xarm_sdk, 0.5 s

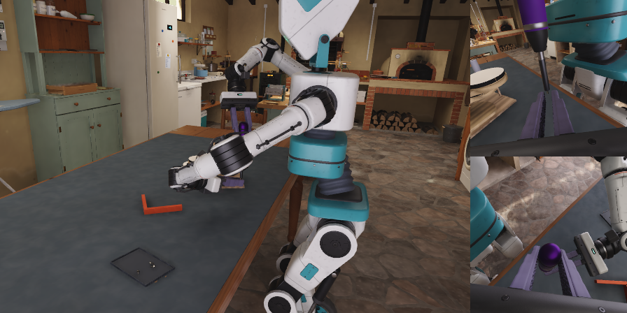R 292 115 1030, -31 52 -80, 86 52 0, 35. L 302 121 860, -53 -81 -26, -84 55 0, 13. Base. Camera -5 1240 1311, 27 -92 -29, -96 -29 4
right.set_servo_cartesian([291.8, 114.9, 1029.8, 179.9, -37.2, 121.1])
right.set_gripper_position(230)
left.set_servo_cartesian([302.2, 120.9, 859.7, -179.2, -74.6, -124.1])
left.set_gripper_position(84)
base.move(0.0, 0.0, 0.0)

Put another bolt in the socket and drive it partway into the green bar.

right.set_servo_cartesian([322.0, 72.0, 1071.9, 179.5, -37.4, 118.3])
right.set_gripper_position(166)
left.set_servo_cartesian([331.1, 125.7, 900.8, -181.1, -64.2, -118.7])
base.move(-0.1, 0.0, 0.0)
